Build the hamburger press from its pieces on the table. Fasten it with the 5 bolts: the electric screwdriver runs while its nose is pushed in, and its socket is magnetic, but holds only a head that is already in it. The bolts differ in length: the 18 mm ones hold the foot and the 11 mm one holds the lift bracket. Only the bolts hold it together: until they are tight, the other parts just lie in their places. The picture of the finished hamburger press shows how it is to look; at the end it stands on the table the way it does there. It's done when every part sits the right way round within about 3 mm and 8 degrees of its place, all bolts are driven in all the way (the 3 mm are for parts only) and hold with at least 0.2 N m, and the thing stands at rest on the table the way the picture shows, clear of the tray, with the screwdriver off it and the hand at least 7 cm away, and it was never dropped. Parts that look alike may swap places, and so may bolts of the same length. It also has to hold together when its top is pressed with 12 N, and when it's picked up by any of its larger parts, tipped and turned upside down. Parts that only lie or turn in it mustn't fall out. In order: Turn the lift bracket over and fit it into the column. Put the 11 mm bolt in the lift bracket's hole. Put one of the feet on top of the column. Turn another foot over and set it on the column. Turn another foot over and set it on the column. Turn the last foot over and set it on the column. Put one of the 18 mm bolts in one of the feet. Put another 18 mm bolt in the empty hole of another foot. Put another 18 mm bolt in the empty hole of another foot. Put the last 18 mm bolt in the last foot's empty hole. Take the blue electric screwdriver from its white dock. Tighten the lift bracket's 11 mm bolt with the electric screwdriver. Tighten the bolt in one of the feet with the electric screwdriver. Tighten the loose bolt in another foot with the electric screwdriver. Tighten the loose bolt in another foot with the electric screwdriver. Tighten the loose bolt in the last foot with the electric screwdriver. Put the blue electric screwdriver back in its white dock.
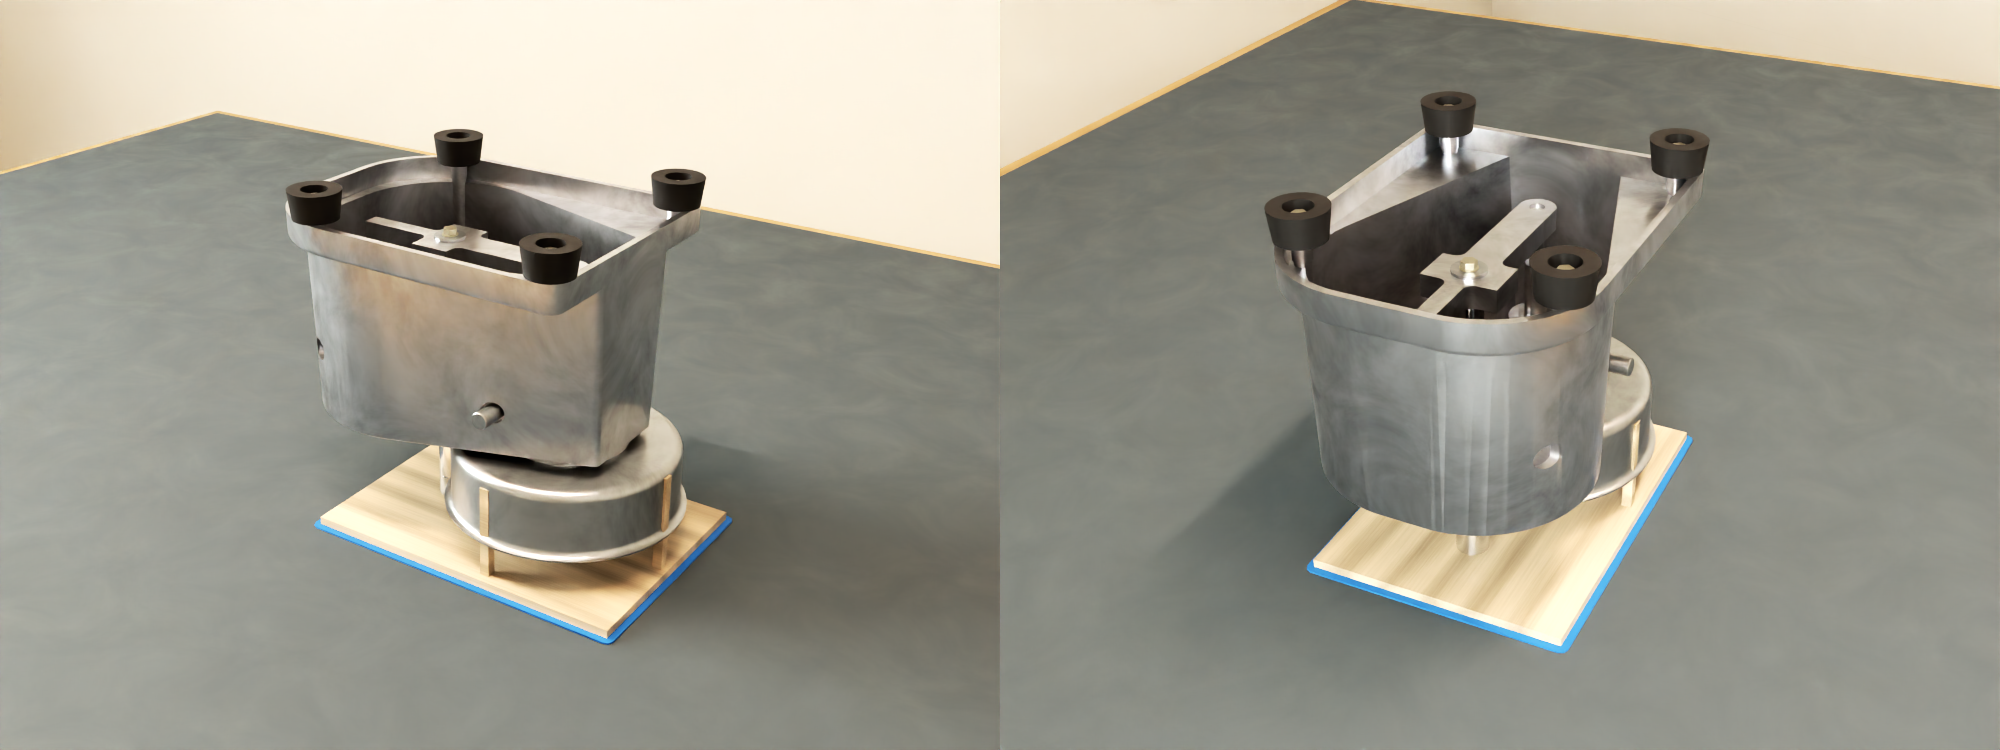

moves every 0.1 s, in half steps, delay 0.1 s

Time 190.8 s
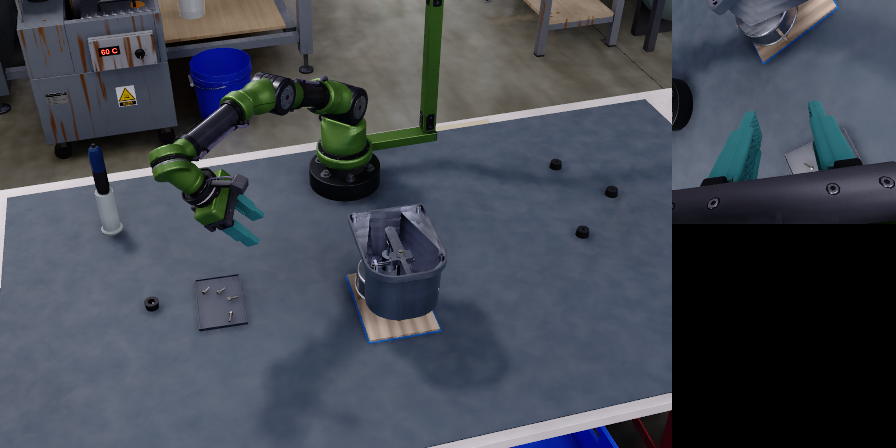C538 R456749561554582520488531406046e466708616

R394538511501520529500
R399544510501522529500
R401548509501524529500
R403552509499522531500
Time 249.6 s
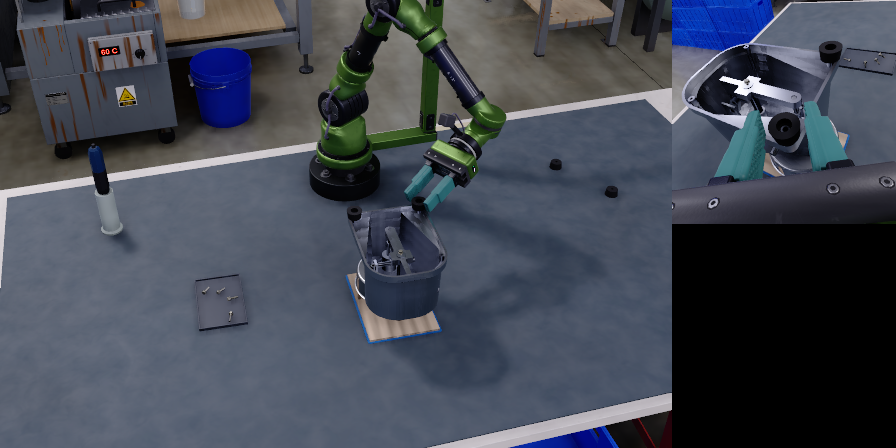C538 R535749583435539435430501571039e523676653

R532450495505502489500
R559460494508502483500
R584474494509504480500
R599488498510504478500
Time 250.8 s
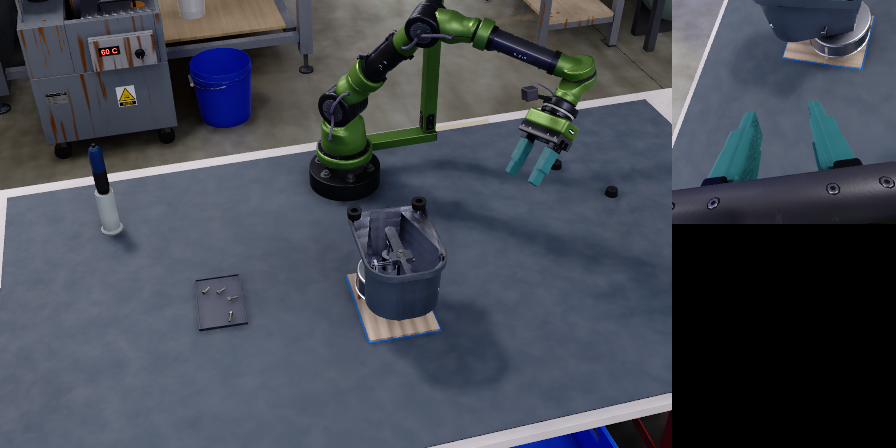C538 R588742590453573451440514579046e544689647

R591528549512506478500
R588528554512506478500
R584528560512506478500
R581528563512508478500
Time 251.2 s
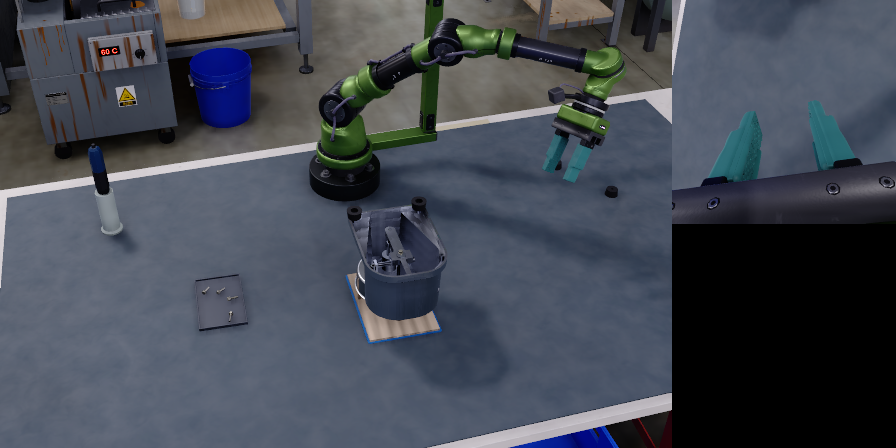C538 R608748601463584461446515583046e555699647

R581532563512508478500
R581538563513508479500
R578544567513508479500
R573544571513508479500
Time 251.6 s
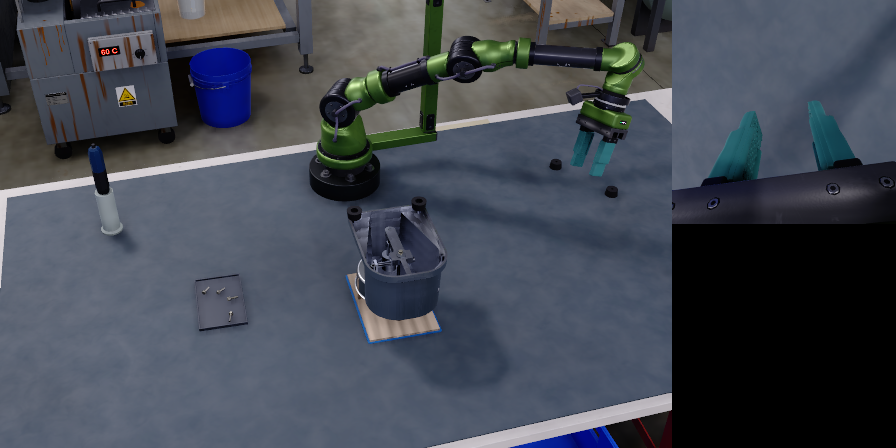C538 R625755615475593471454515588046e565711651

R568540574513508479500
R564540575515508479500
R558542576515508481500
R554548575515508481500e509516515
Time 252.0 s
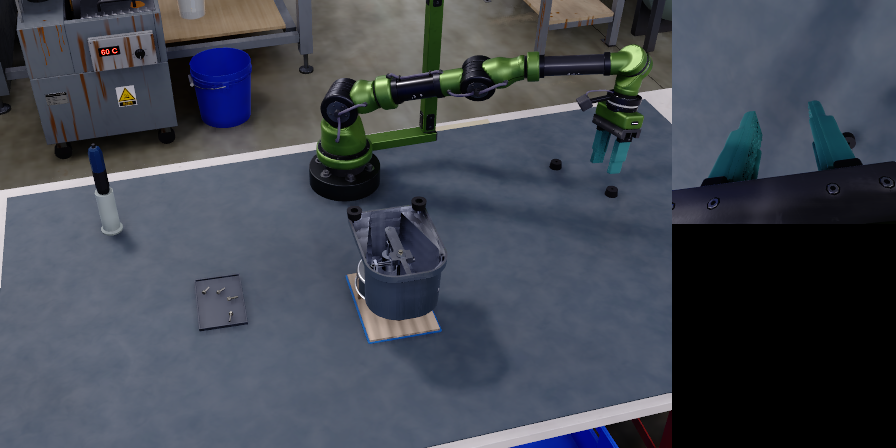C538 R640764631489598482462512592046e573725657

R553554577515508481500e498490501
R546560573515508481500
R538566565515508481500
R527570550514506483500
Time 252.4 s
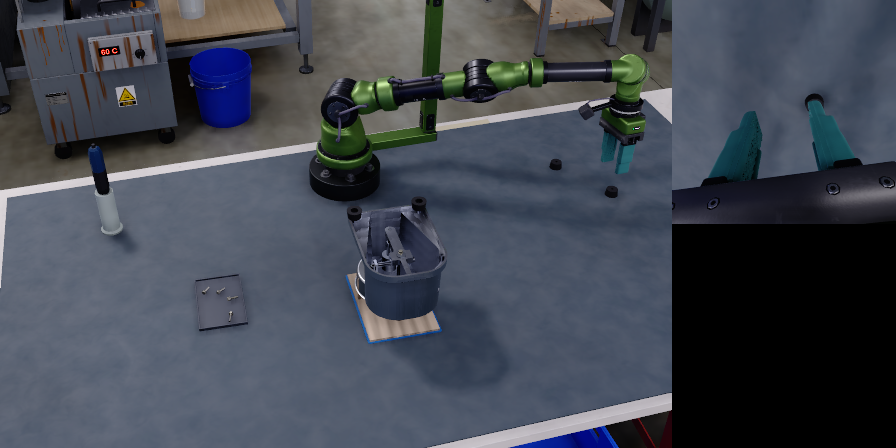C538 R651776647501600494469506595046e573726658

R518568535512506484500
R512554519509504488500
R506536510508502492500
R501520502
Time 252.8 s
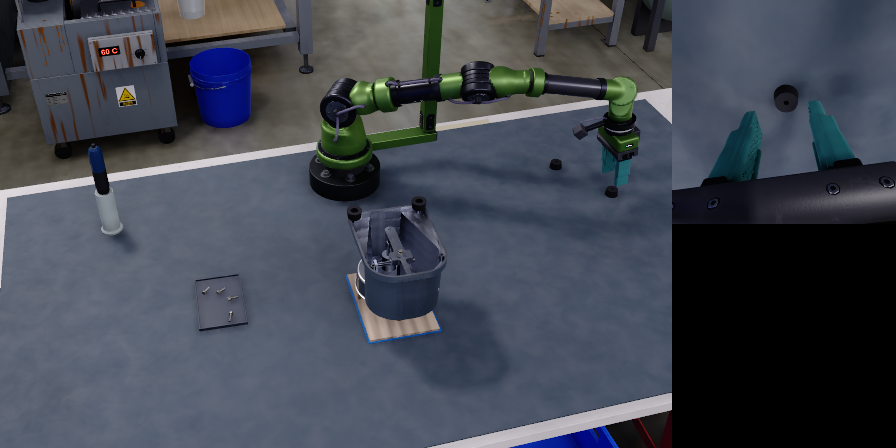C538 R655790656512599502474501597046e571725653

hold
hold
hold
hold
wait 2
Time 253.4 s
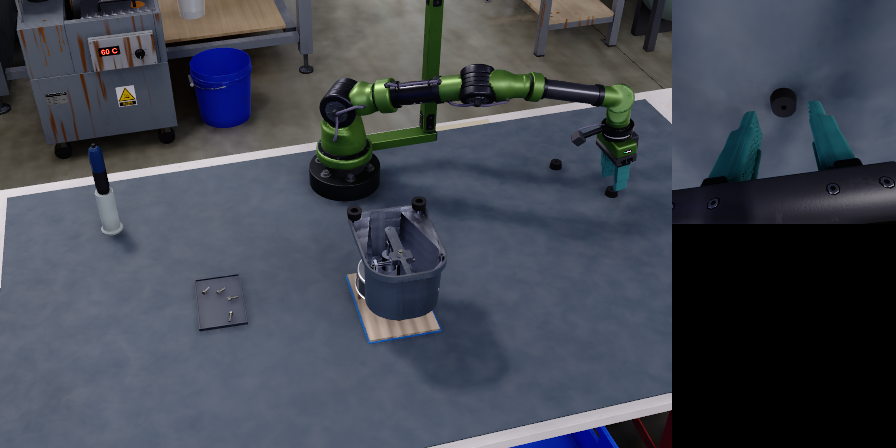C538 R656792656514599504474499597046e571725651

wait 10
R500504500500502500496
R498514500
R496524499
R498528500498500500506
R498526500
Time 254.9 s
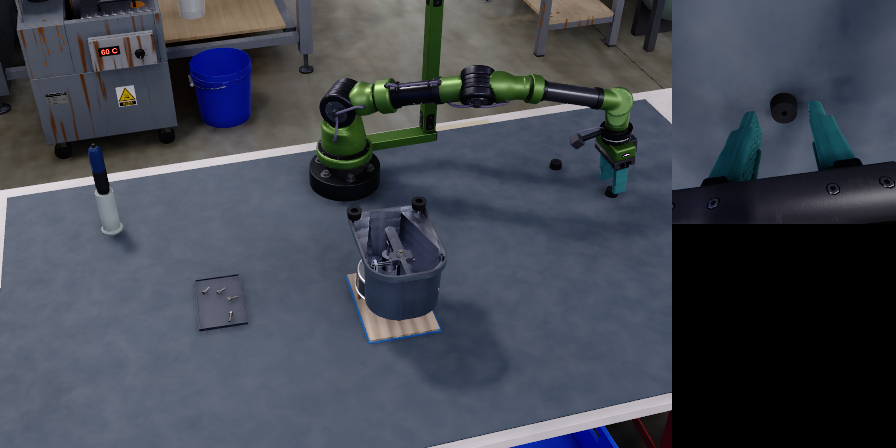C538 R655795656514599504475499597046e571725650

R500520502
R500512500
R500510500
R500508500500500500460
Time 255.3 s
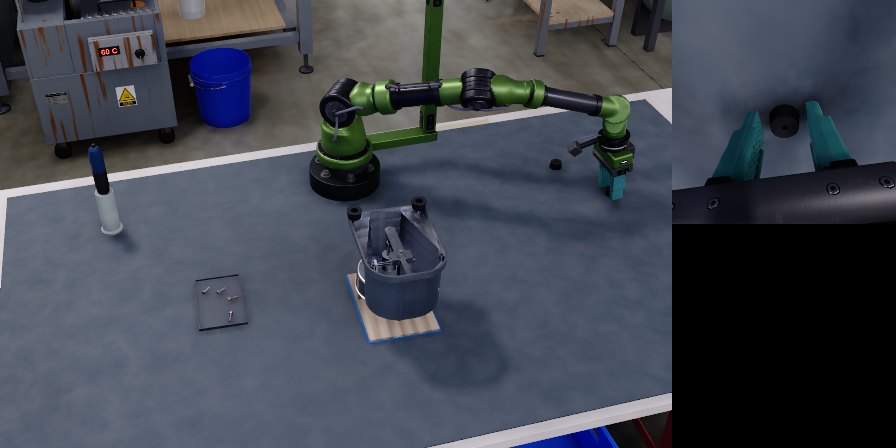C538 R655800656514599503475500597042e571727650

R500504500500500500460
R500500500500500500460
hold
R500500500500500500462
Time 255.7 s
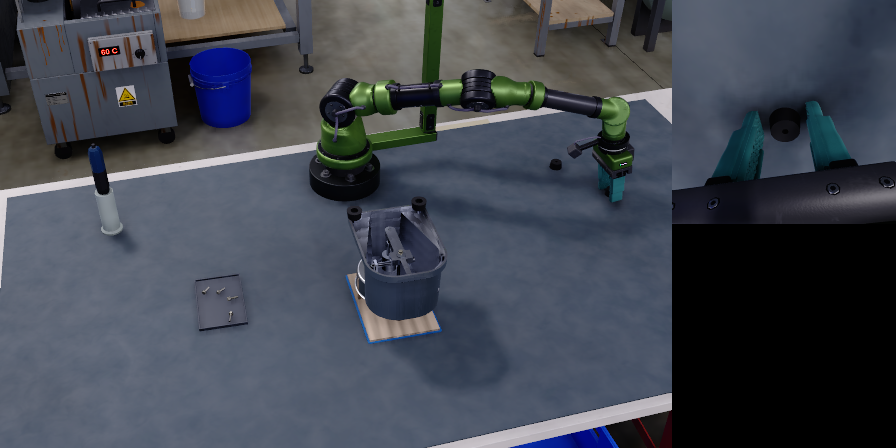C538 R655801656514599503475500597038e571727650

hold
hold
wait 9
Re502486519
hold
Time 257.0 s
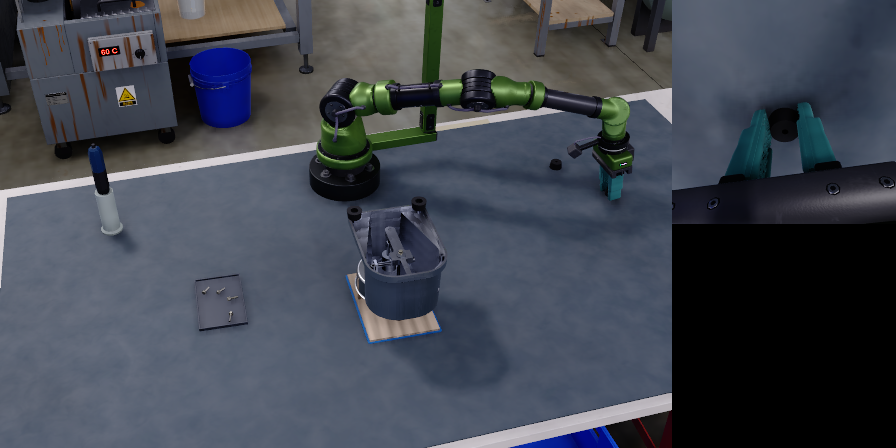C538 R655801656514599503475500597027e571727650

hold
hold
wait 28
R500494500498498501500
R499482498493494502500
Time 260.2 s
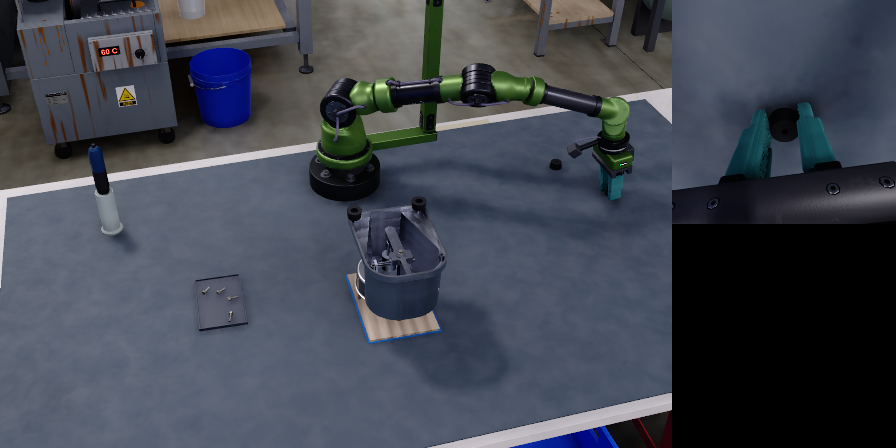C538 R655801656514599503475500597027e572726652

R494468492484490504500
R481460477475482510500e495476513
R466456463465474516500e491472504
R451458447460470521500
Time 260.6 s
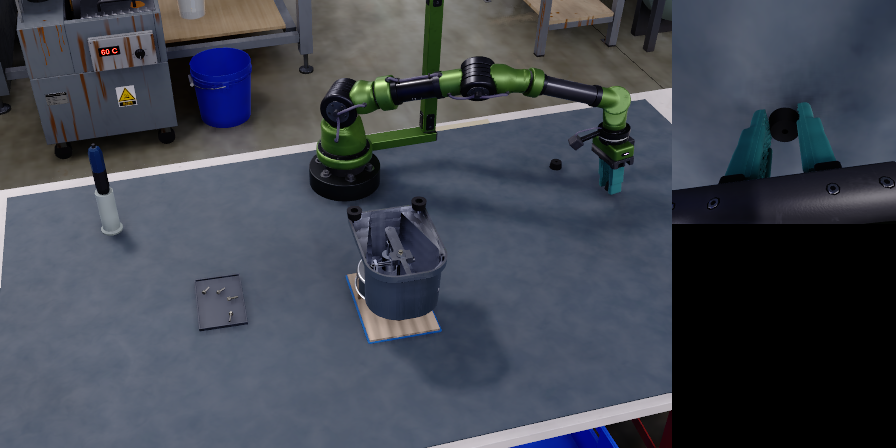C538 R653795654510599493467510594027e571722655

R440462436455466526500e482458498
R434474432453464532500
R431486430455466534500e484472496
R429492427456468537500e487478493
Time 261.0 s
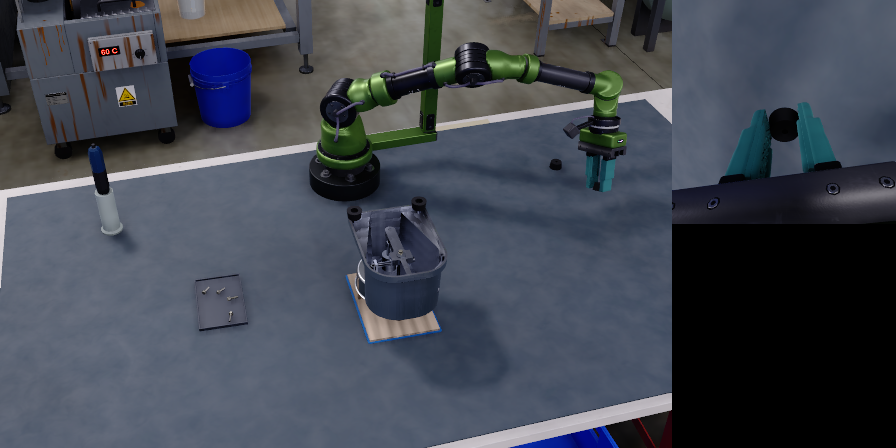C538 R641787641498593462441530575027e568714655

R430496425457470541500e489484493
R428502423457472543500
R428508423458474545500e497498495
R431514430461478548500
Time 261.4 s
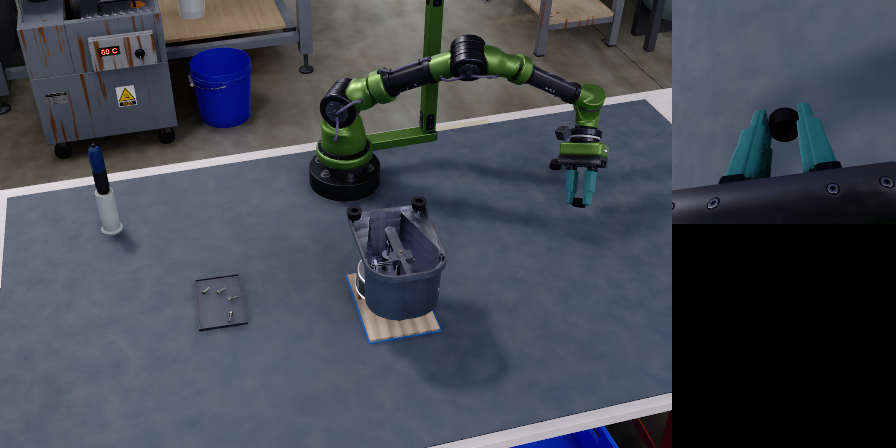C538 R626786624486573433418529549027e565710653

R437522437464482547500e510524492
R450530451470486540500
R463532464476490531500e516540492
R480528483482492522500e516540492
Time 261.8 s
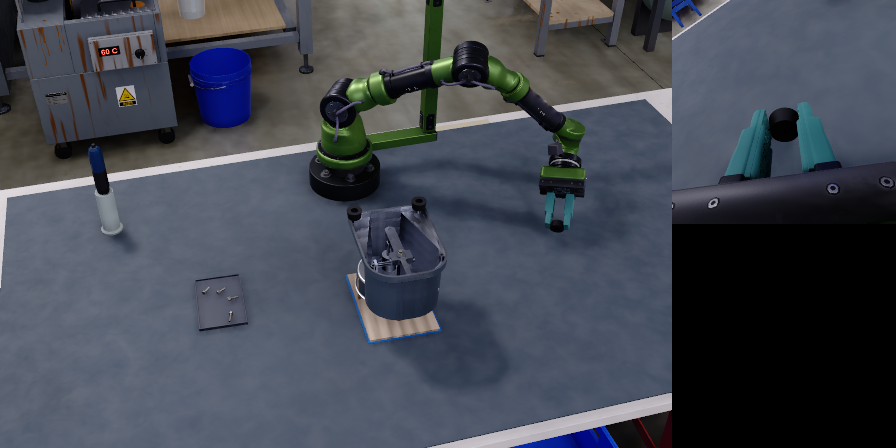C538 R612791611477546414405510531027e567714652

R492524492490496516500
R497516497e508524494
R498510500500500502500
R500508500
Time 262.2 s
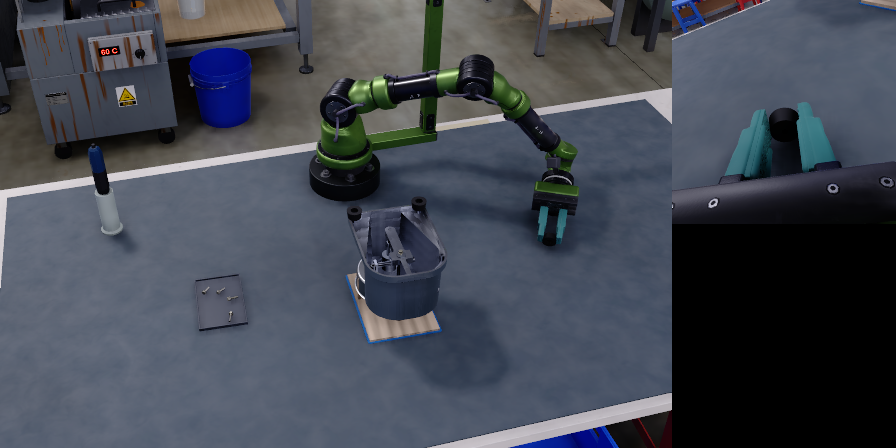C538 R610796608475535410404501526027e570721651

R502506500500500500515
hold
R500502500
hold
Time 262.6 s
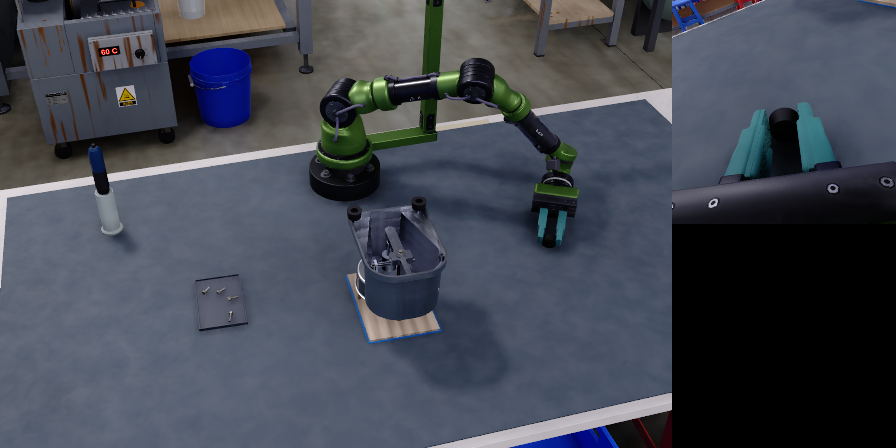C538 R610797608475535410404500527027e570722650

hold
hold
hold
hold
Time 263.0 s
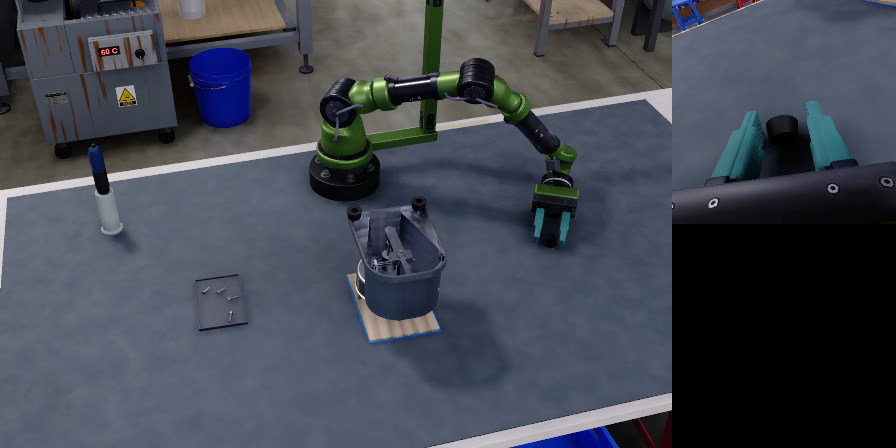C538 R610797608475535410404500527042e570722650

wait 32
R500498500504500499500
R500498498513500497500
R500498498526500494500
R498496500537500491500e460462445
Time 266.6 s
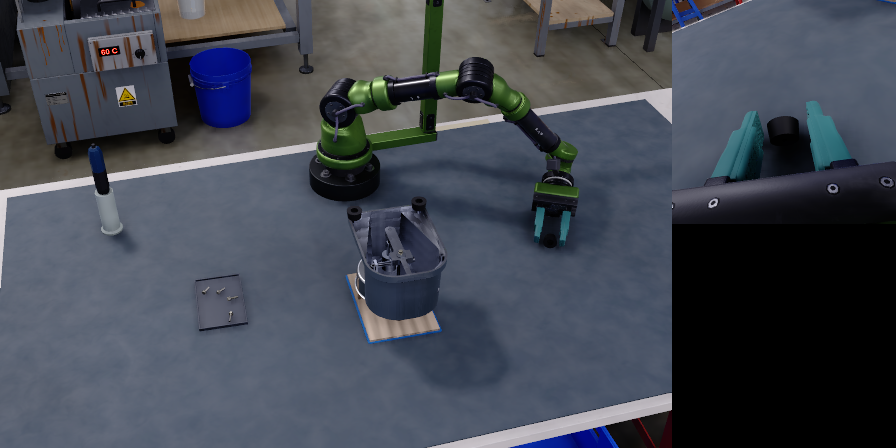C538 R610797608476539411404500527042e569720649

R500492500548500487503
R500492502558500483500
R500492502564500483500
R500490502566500483500e422482421
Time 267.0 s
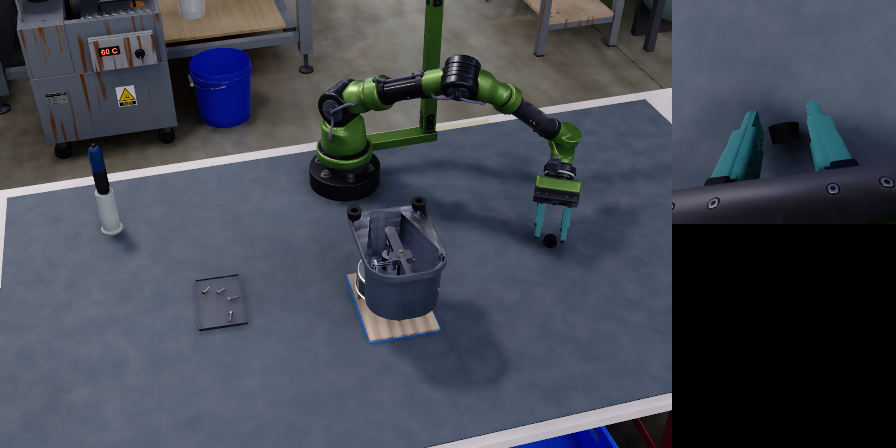C538 R610795608481569430404500526042e558712635

R500488500566500483500
R500488498564498483500
R502490500564498481500
R504494501564500483500e445542437
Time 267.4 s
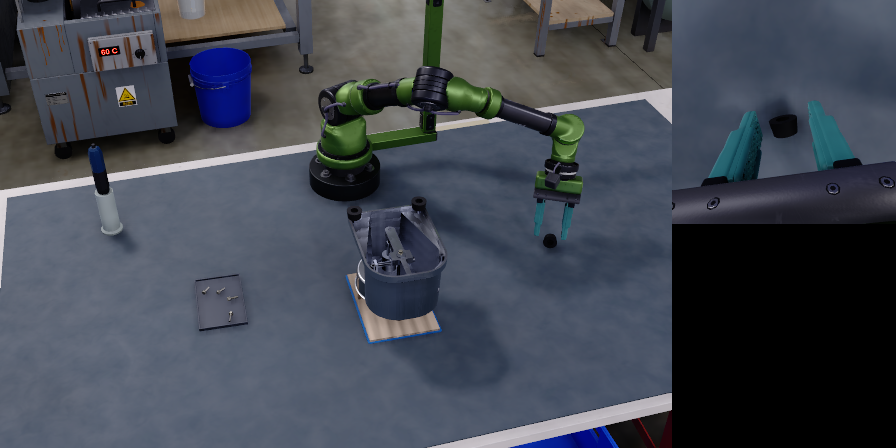C538 R610793608492596472403500525045e542710620

R504498501557500485500
R502504500548500487500
R502508500538500489500
R500506500525500492500
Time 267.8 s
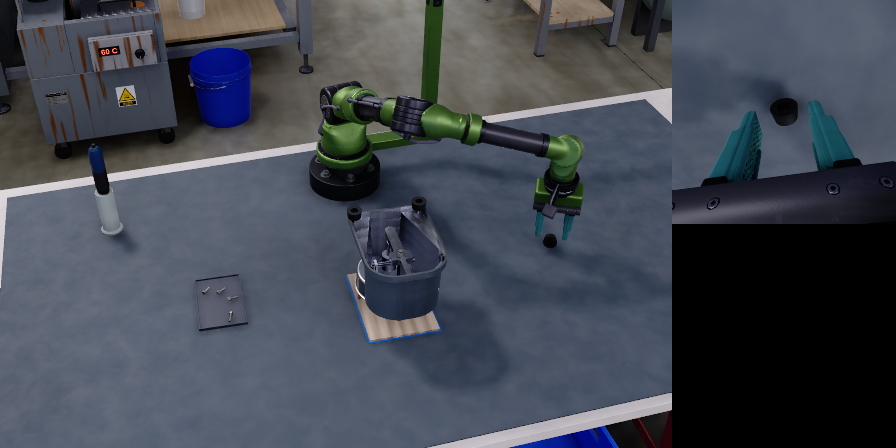C538 R610792608504599514403500525045e533719609

R500502502514500495500
hold
hold
hold
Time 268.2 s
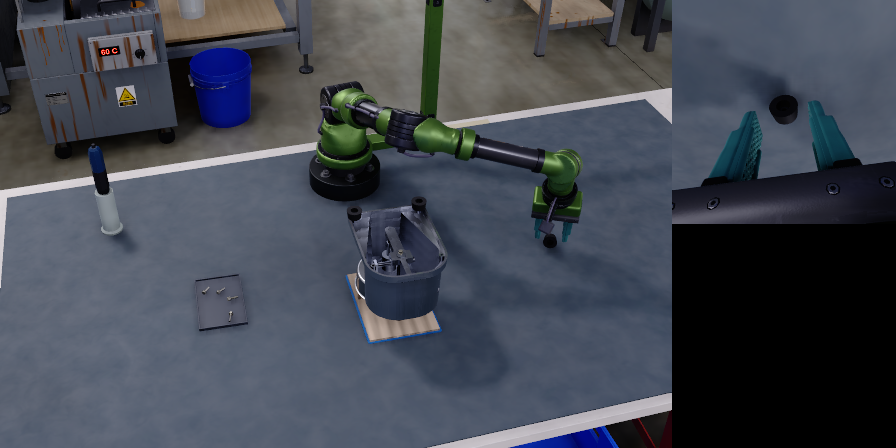C538 R610792608508596527403501525045e531723606

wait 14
R500502500500500500497
R500512500501498502507
R500524500
R500528500500498500500
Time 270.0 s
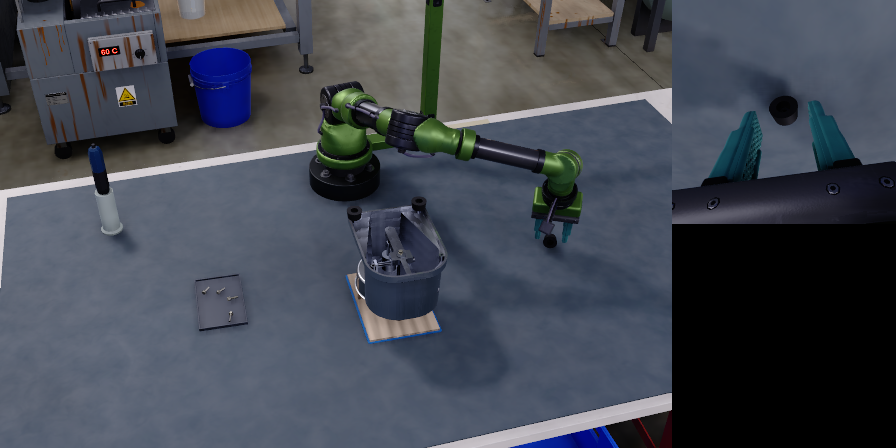C538 R610794609507596527403500525045e531724606

R500524500
R500516500
R500510500500500500460
R500506500500500500460
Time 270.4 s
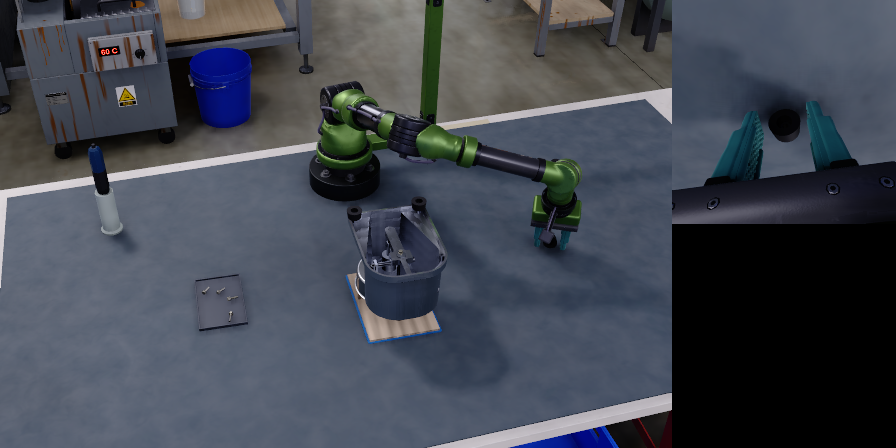C538 R610799609507596527403500524042e532726606

R500502500500500500460
R500500500500500500466
hold
hold
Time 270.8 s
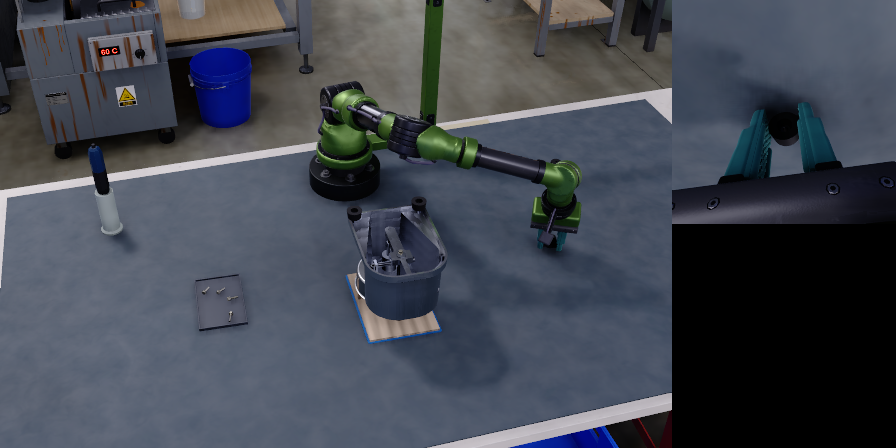C538 R610799609507596527403500524028e532727606

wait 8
Re517458523
hold
hold
hold
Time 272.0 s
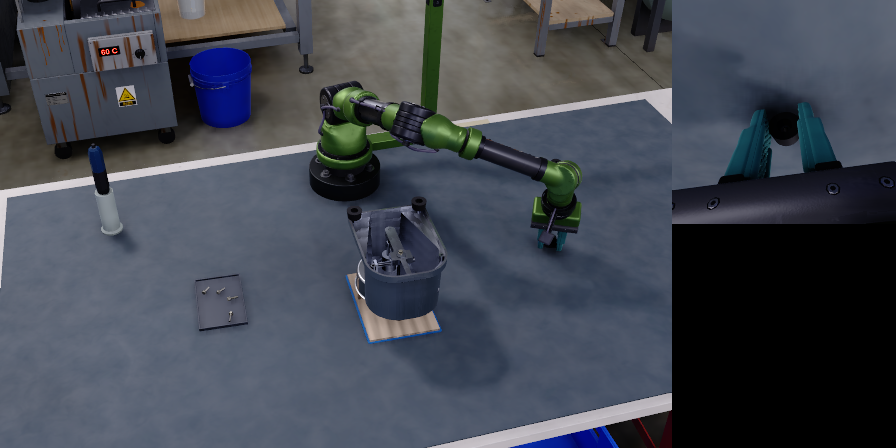C538 R610799609507596527403500524028e534721609

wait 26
R500498500
R498484500498500501500
R497464497494502507500
R493440494488506514500
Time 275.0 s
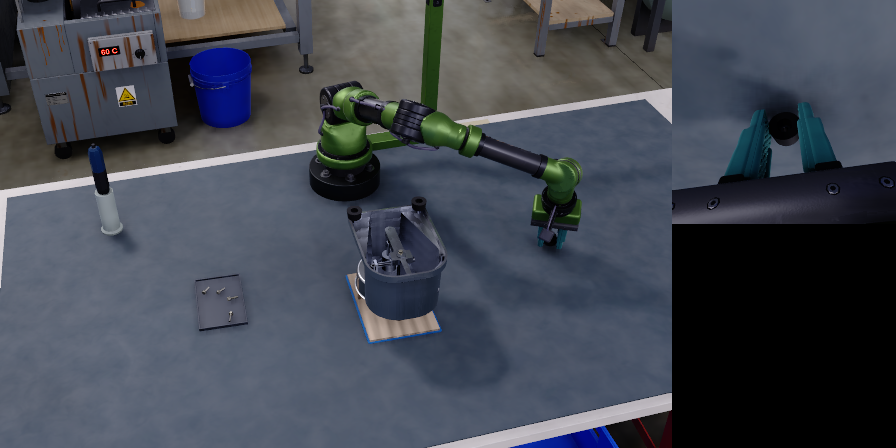C538 R610797609506596526403500524028e534720609

R486422488481508518500
R475412477474510522500
R467408467471512524500
R456410460471512524500
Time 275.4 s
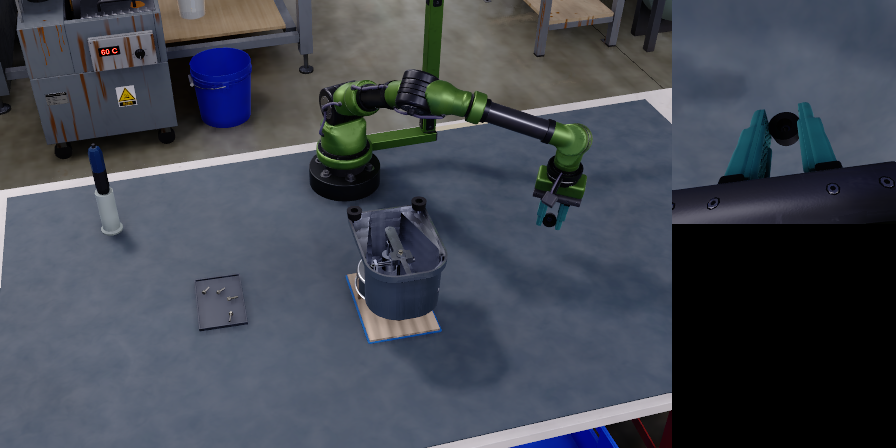C538 R606780605493599510405490531028e536709616

R447414456471512526500e499454537
R440420450469512525500
R437426447468512523500
R434432443468512523500
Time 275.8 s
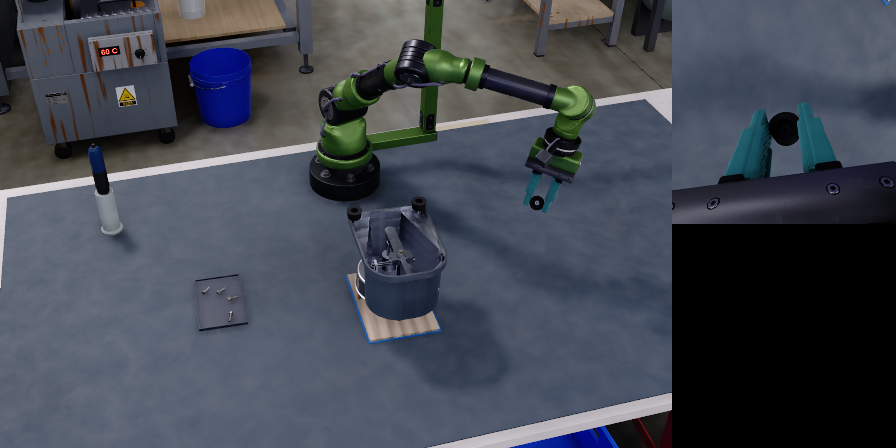C538 R594761595476596489411483543028e536698625

R431436438466510522500
R426442431466510522500
R423448428466512522500
R423456426464510520500
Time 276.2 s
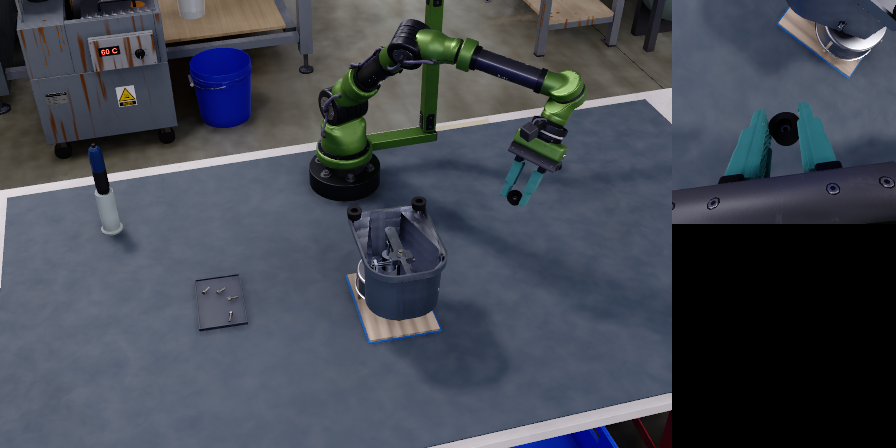C538 R579748581459586469419481555028e533691631

R423464426464508520500e479488501
R420472423462508520500
R418480422463508518500
R418488424463508516500
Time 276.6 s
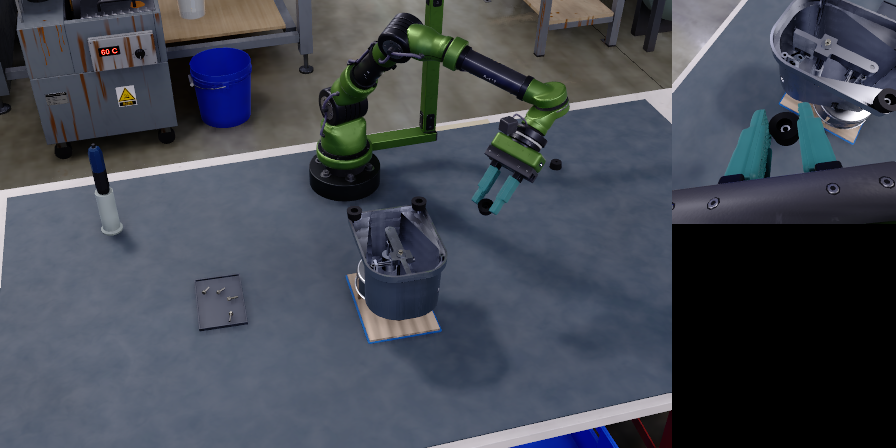C538 R562741564445567450425487565028e529688633

R421498429465506516500
R433512438468504515500
R450526451472502512500
R470530470482502508500
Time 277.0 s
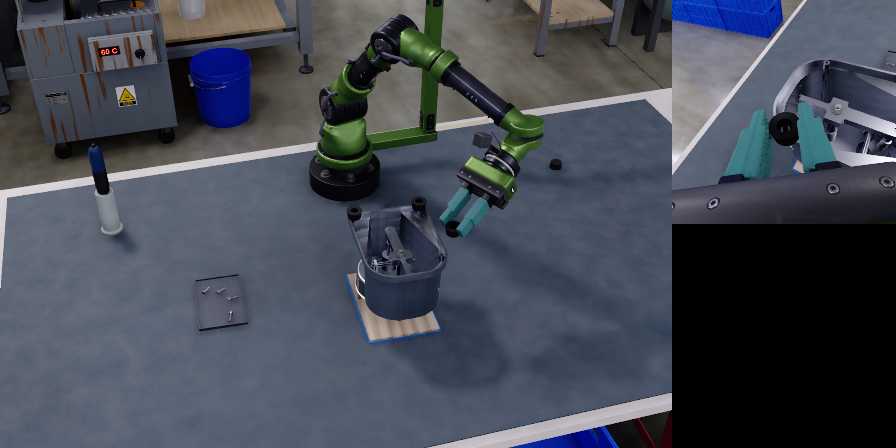C538 R546741549436547438429496570028e526688631

R486524488489502503500
R497514497
hold
R500500500500500500500
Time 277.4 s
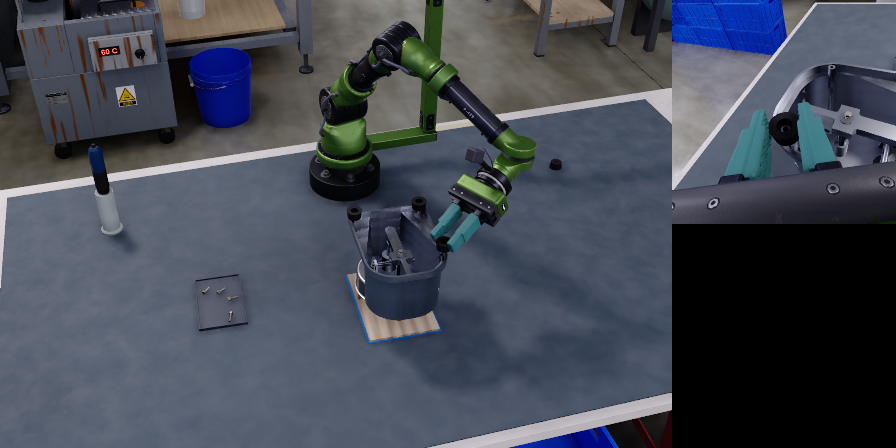C538 R543746546435540436430499571028e526690628

Re495502495
hold
hold
hold
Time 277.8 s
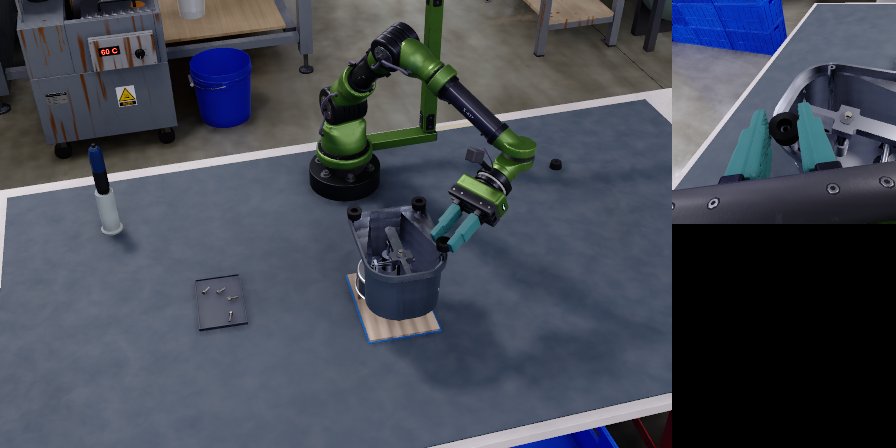C538 R543746546435540436430500571028e526690628

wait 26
R500504502
R497512503
R497516503
R498514501
R500510500
